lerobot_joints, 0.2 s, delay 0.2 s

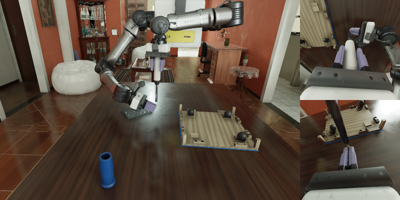R joints 20 38 -39 90 -71 51 -79, 486 -152 84, 17 92 -36, 98 -18 0, 2. L joints 94 -3 -99 80 94 -81 -117, 489 -135 283, 2 -2 -100, -33 -94 1, 30. Torso joints 381. Base. Camera 1295 -159 466, -92 -1 -39, -1 100 1
{"right_j1.pos": 20.1, "right_j2.pos": 38.5, "right_j3.pos": -38.8, "right_j4.pos": 90.5, "right_j5.pos": -71.0, "right_j6.pos": 50.8, "right_j7.pos": -79.2, "right_grip.pos": 2, "left_j1.pos": 94.0, "left_j2.pos": -3.1, "left_j3.pos": -99.0, "left_j4.pos": 80.0, "left_j5.pos": 94.3, "left_j6.pos": -80.8, "left_j7.pos": -116.6, "left_grip.pos": 32, "t1.pos": 380.7, "forward.pos": 0.0, "left.pos": 0.0, "turn_left.pos": 0.0}

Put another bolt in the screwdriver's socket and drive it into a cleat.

{"right_j1.pos": 20.1, "right_j2.pos": 38.5, "right_j3.pos": -38.8, "right_j4.pos": 90.6, "right_j5.pos": -71.0, "right_j6.pos": 50.8, "right_j7.pos": -79.0, "right_grip.pos": 0, "left_j1.pos": 93.2, "left_j2.pos": -3.0, "left_j3.pos": -99.5, "left_j4.pos": 80.1, "left_j5.pos": 93.6, "left_j6.pos": -80.3, "left_j7.pos": -116.5, "left_grip.pos": 1, "t1.pos": 380.3, "forward.pos": 0.0, "left.pos": -0.1, "turn_left.pos": 0.0}
